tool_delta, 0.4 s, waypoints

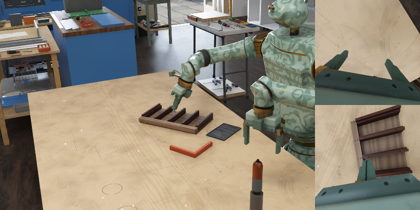R 39 741 1786, -38 92 12, 49 9 87, 2. L 329 696 1282, 0 100 0, 76 0 -65, 110. Base. Camera 1598, -2 38 93, 100 6 0

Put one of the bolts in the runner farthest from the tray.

R590501534499552491498 L500500500500500500501 B500500500
